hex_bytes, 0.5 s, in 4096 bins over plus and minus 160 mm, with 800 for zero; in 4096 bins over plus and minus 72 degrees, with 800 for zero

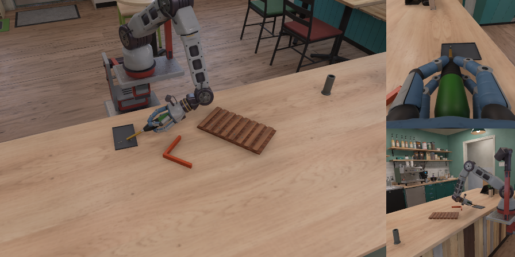R -173 857 1004, -86 47 -23, -26 -1 97, 7, tips 20 -10 145, 18 13 146, -18 13 145, -18 -11 145. Base. Camera 928, 0 66 75, 100 0 0

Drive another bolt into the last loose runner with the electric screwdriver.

8027FC8A6800800800FFF800800800800800800800800800800800800800800800
